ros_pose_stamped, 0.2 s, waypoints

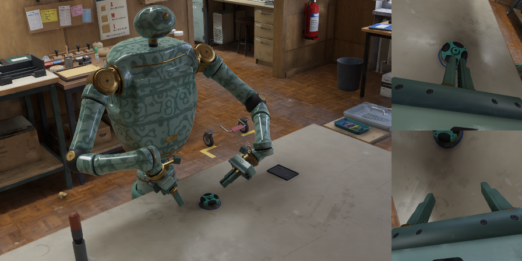R 431 -199 864, 0 42 -91, 100 1 0, 90. L 440 39 833, -16 -86 -49, -99 15 5, 6. Base. Camera 1682 -1003 1797, -73 54 -41, 61 79 -4
right_pose: {position: {x: 0.4312, y: -0.1987, z: 0.8644}, orientation: {x: -0.688, y: -0.693, z: -0.152, w: 0.153}}
right_gripper: {position: 0.0897}
left_pose: {position: {x: 0.4404, y: 0.0392, z: 0.8329}, orientation: {x: 0.573, y: -0.646, z: 0.310, w: 0.397}}
left_gripper: {position: 0.0061}
base: {forward: 0.0000, left: 0.0000, turn_left: 0.000}

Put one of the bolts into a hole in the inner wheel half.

right_pose: {position: {x: 0.4312, y: -0.1987, z: 0.8643}, orientation: {x: -0.688, y: -0.693, z: -0.152, w: 0.154}}
left_pose: {position: {x: 0.4432, y: -0.0114, z: 0.8351}, orientation: {x: 0.530, y: -0.617, z: 0.369, w: 0.450}}
left_gripper: {position: 0.0059}
base: {forward: -0.0001, left: -0.0001, turn_left: 0.000}
